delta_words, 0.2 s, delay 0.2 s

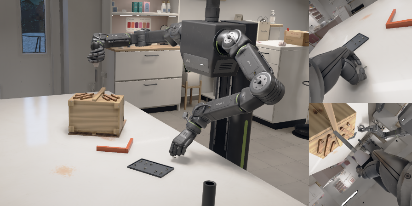R -290 298 1851, -53 17 -83, 84 22 -49, 0, tips 14 41 101, 18 46 104, 4 29 99, -11 39 103, -23 39 91. L 109 610 1484, -16 97 15, 68 0 74, 3, tips 15 -28 90, 15 -51 92, 5 -36 63, -8 -34 56, -18 -33 50. Base. Camera 622, 1 26 97, 100 -4 0

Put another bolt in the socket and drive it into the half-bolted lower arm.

R up 1 tipaway 0t505516492i498482491m501498498l501498499 L left 3 down 6 away 3 cw 1 close 1t500499501i500501500m499499500r500500500l500500499 B500500500
